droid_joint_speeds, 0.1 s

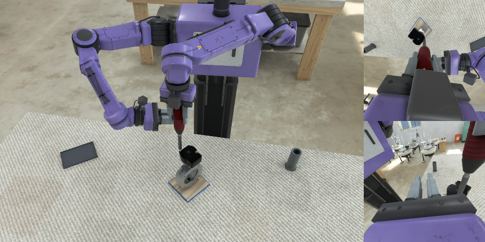R joints 104 65 58 107 19 -74 94, 422 -124 288, -25 95 -18, 97 26 0, 18. L joints 130 -16 54 51 3 -105 74, 512 -108 377, -1 -1 -100, -17 -99 1, 35. Torso joints 763. Camera 1136 -5 1008, -69 -10 -72, -12 99 -3

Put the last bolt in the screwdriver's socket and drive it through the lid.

[0.00, 0.00, 0.00, 0.00, 0.00, 0.00, 0.00, 0.81, -0.01, 0.02, -0.02, 0.02, -0.02, 0.03, -0.03, 1.00, 0.000]
